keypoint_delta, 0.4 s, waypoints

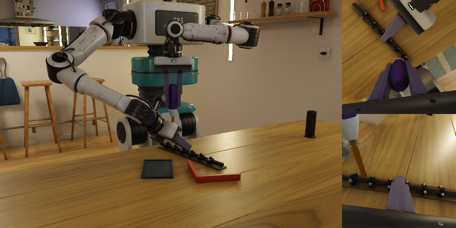R 55 341 1073, 61 60 52, 66 0 -76, 0. L 7 196 1138, 0 100 -1, -99 0 -11, 31. Base. Camera 379, 0 20 98, 100 0 0

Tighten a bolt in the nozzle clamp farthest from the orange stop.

R499505501495504503501504496 L495503529532499506470499499 B500500500
